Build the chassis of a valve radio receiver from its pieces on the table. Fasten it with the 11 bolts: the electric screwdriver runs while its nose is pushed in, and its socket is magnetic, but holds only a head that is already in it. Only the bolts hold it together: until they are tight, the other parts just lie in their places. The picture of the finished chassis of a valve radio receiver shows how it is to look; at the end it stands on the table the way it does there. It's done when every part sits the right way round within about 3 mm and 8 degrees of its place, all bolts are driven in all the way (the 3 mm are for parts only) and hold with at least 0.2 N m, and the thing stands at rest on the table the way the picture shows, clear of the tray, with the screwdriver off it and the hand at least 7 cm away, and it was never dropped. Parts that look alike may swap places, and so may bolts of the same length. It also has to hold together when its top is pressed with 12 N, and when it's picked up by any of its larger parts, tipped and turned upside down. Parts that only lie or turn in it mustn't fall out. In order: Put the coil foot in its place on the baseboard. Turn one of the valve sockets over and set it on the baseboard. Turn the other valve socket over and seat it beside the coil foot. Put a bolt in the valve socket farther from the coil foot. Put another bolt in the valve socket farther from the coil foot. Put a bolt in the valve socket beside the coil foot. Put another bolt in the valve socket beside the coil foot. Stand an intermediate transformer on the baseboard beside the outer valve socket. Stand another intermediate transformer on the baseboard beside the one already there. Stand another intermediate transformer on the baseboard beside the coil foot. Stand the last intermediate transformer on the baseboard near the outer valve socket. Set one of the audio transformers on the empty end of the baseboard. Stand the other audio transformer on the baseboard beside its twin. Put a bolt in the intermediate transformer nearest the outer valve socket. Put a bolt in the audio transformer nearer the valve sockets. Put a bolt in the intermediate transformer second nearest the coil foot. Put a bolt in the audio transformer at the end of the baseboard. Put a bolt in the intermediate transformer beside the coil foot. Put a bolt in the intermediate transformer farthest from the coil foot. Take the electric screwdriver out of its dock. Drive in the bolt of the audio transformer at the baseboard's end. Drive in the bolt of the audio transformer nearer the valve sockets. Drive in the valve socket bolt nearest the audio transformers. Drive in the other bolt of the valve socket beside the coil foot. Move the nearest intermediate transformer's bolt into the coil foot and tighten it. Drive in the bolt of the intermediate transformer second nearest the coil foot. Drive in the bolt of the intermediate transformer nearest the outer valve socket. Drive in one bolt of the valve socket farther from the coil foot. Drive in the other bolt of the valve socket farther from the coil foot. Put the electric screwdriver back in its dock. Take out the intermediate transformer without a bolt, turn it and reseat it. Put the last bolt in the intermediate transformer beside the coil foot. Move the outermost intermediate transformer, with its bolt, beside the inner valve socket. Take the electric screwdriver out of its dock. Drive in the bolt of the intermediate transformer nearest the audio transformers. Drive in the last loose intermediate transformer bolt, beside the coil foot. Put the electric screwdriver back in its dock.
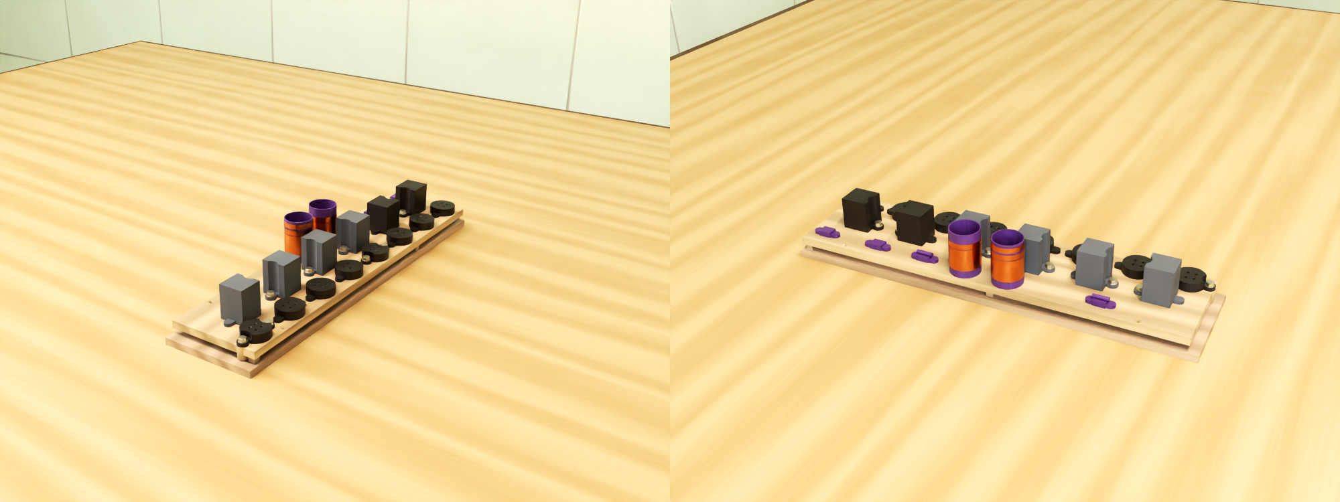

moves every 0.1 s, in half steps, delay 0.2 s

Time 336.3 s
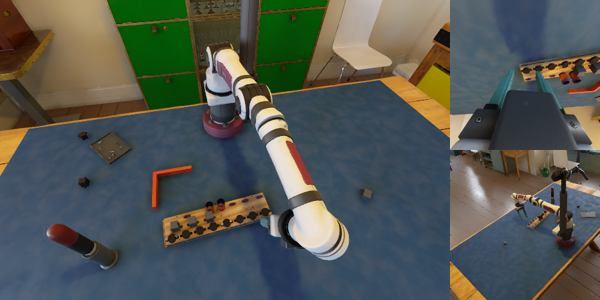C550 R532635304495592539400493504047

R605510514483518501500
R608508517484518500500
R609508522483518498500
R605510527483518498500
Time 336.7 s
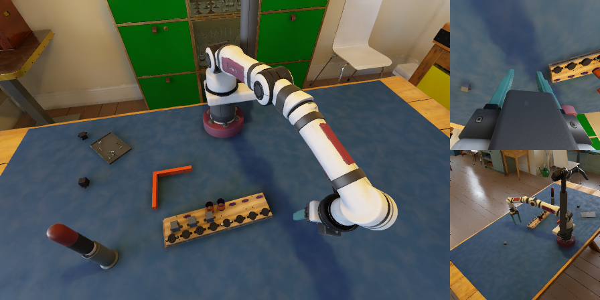C550 R554637307498596529402492518047

R604512531484518500500
R600514534484518500500
R599514538484518500500
R597514542484518500500
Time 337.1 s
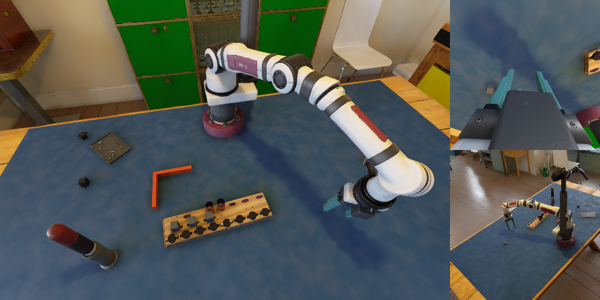C550 R576639313499598518405494531047

R592514546484518500500
R589512551484516500500
R578510550486514499500
R559506540490512498500
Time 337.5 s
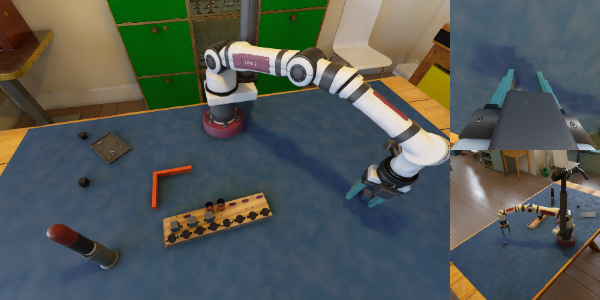C550 R598642324499600505411497545047

R537502526494508499500
R519500513
R505502503499500498500
hold
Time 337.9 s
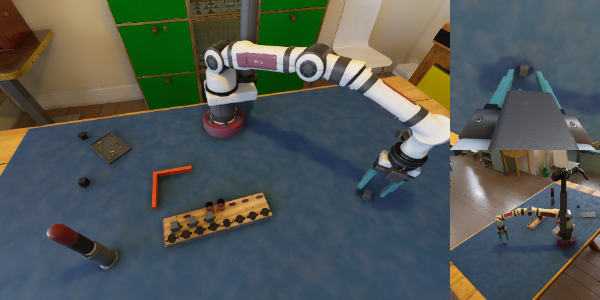C550 R607643330499600500414499550047

hold
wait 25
R500500500500500500496
R500508500500506500500
R500518497500512500500
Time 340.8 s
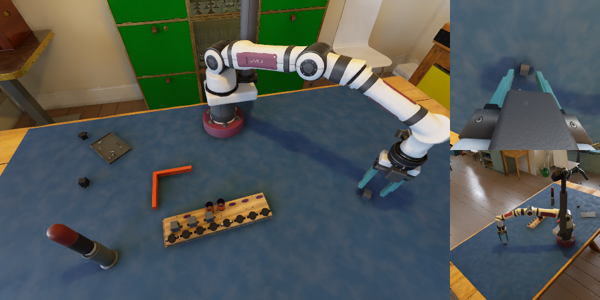C550 R607643330500600500414500550047

R500528497500512500500
R502532499500508500500
R500532500
R500530500
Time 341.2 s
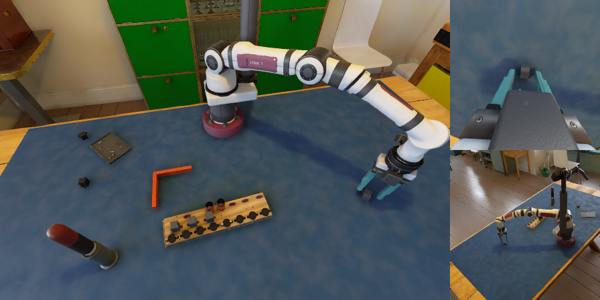C550 R607648329500600500418500557043

R500520500
hold
hold
R502500499500500500460
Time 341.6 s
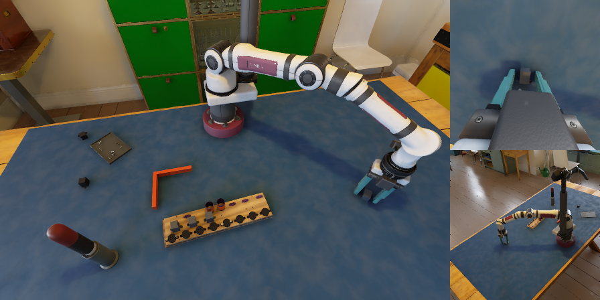C550 R607652329500600500418500557043

R502500499500500500460
R500500500500500500460
R498500501500500500469
hold
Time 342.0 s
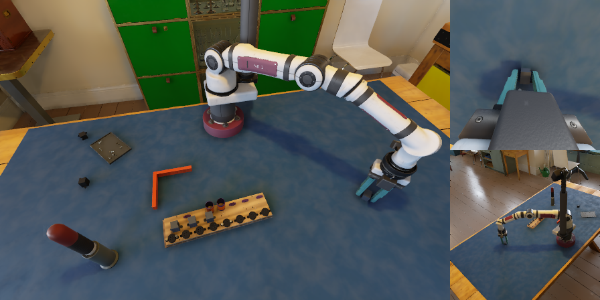C550 R607652329500600500418500557023

hold
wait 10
R497488500
R490466500500502500500
R467458498500506500500
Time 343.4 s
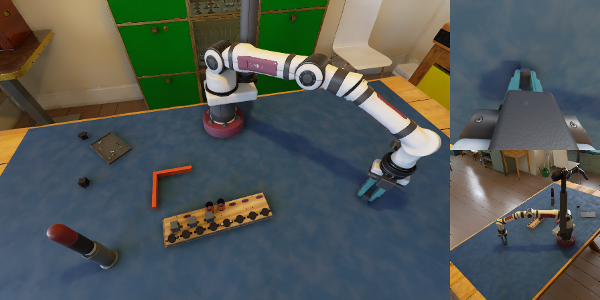C550 R607652329500600500418500557019

R432464499501514502500
R408478501501520502500
R400492505501522502500
R403506505500524503500
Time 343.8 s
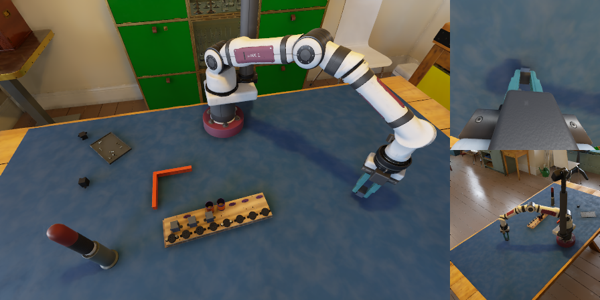C550 R595644329501600499423501564019

R412520503500524503500
R433526503501518502500
R461528503503510503500
R483528501
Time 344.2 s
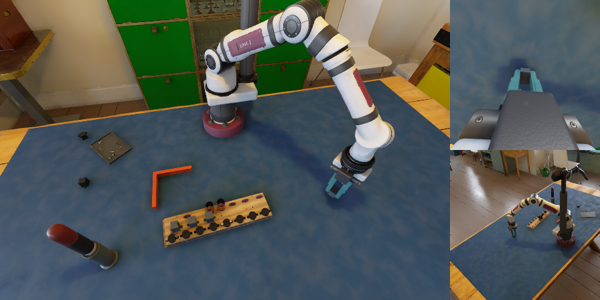C550 R578647330501600499433502574019

R494524499
R497516500
hold
hold
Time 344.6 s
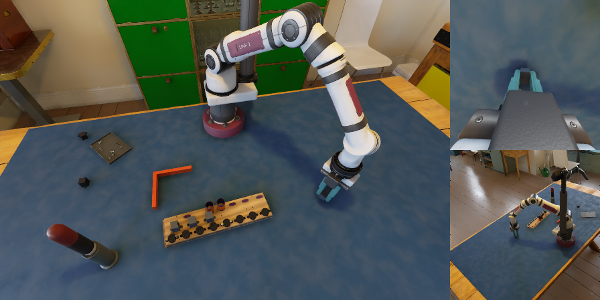C550 R574652330500600500435500576019

hold
hold
hold
R500500500500500500524
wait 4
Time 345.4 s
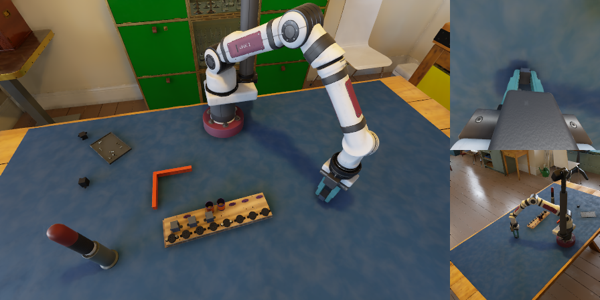C550 R574653330500600500435500576036

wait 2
R500488500
R500468500
R500458500503500495500
R502456499511500488500
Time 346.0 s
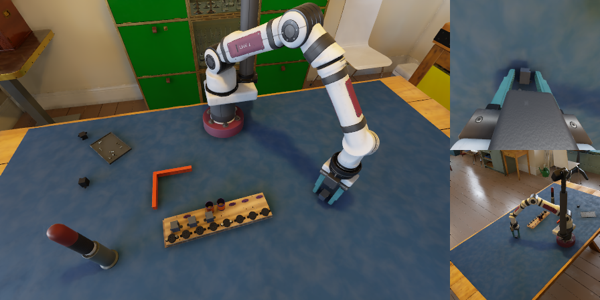C550 R574652330500600500435500576043

R499466498517502483500
R499476498521500478490
R499484498522500474500
R497488497524500472500
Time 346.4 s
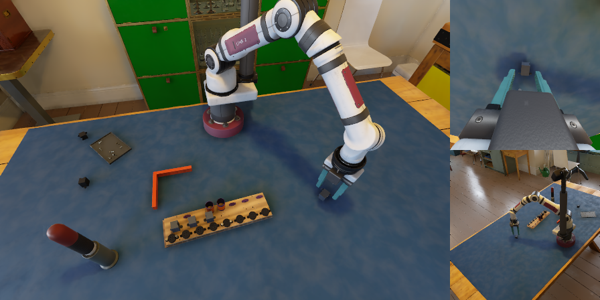C550 R574643330508600506436500577043

R497492497524500472500
R499494498524500472500
R499494498524500472500
R497496497524500472500
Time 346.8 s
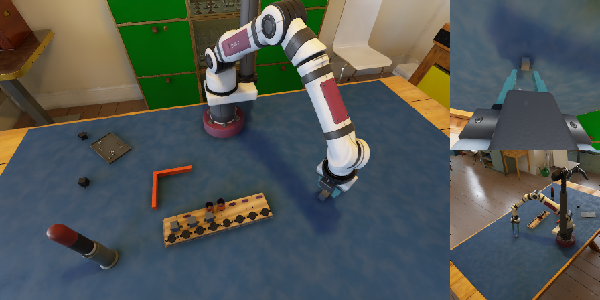C550 R574640330527594523436500577033

R496498498524500472500
R497500500524500472500
R499500498522502474500
R499502498521502472500
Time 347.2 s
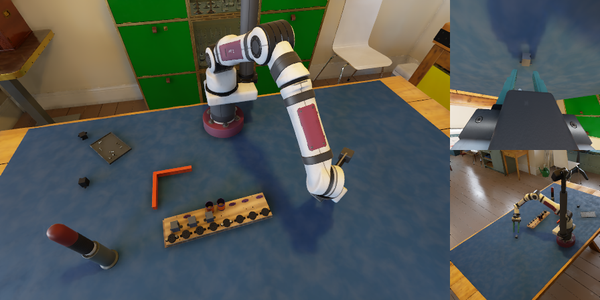C550 R573639329545581539435499576033

R497508497521500472500
R497512497522500474500
R500522500519500479500
R505532503511500485500
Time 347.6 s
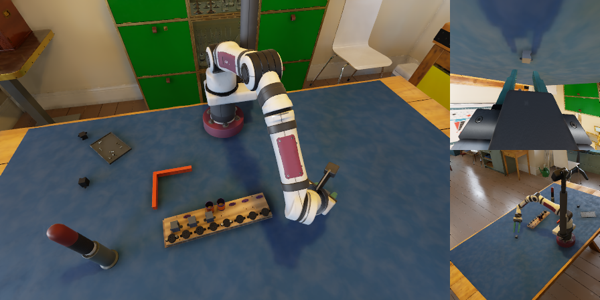C550 R573640329560563550436500576033

R507526505
R503512503502502499500
hold
hold
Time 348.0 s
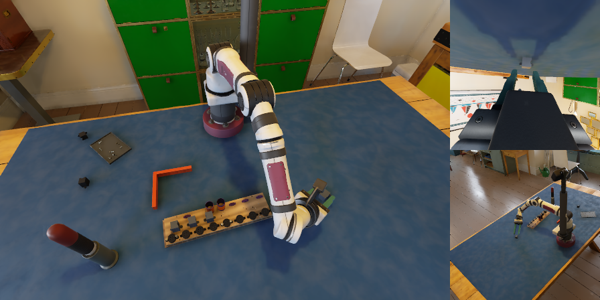C550 R574645329566550556435500576033

hold
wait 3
R501504502
R507514505
R509522508
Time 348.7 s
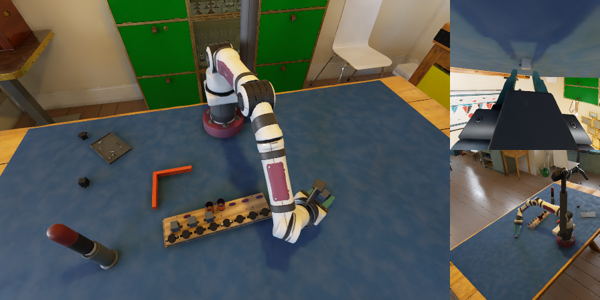C550 R574645329566550556436500577033

R510524510
R508522509
R504512505
hold
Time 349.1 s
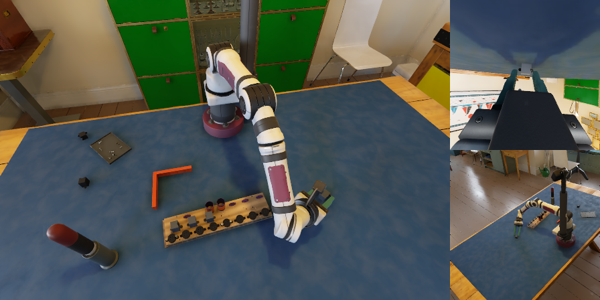C550 R576649331566550556436499577033

hold
R500500500500500500466
hold
hold
hold
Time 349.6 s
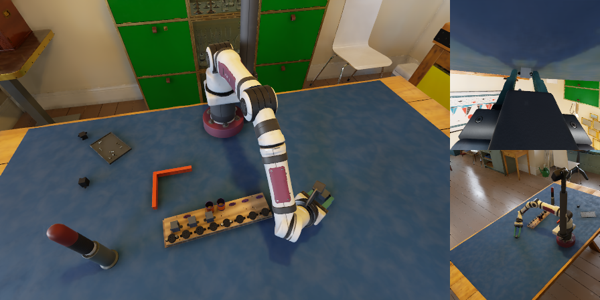C550 R576651331566550556436500577033

hold
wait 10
R496492495497500500500
R485474489492498499500
R469464479484496500500
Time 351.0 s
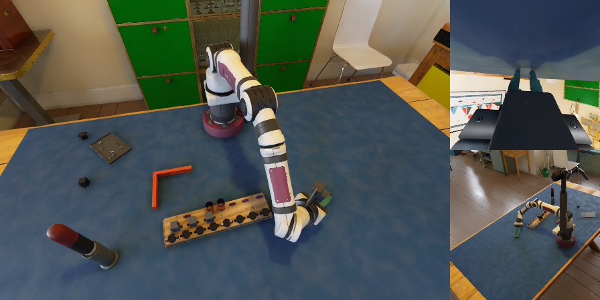C550 R576651331566550556436500577019

R448468465476494502500
R432476455468492503500
R425484453464490504500
R423490457464488506500
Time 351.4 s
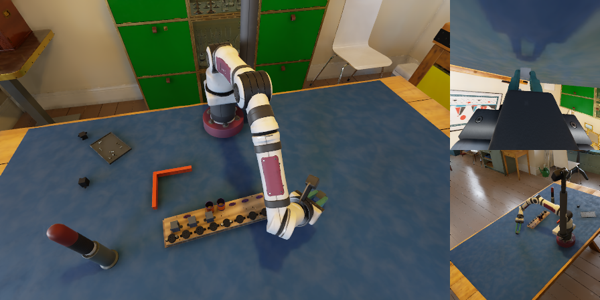C550 R568644325565558549434511574019

R422490458464488506500
R421490461464488506500
R420492465465488508500
R418492467465488508500
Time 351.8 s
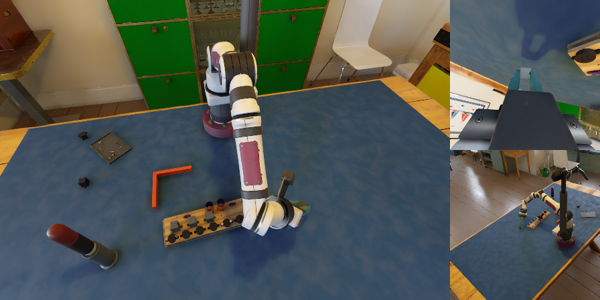C550 R549641315559573535427529562019

R415492469466486510500
R413492473466484510500
R413494476465484511500
R411496477466486512500
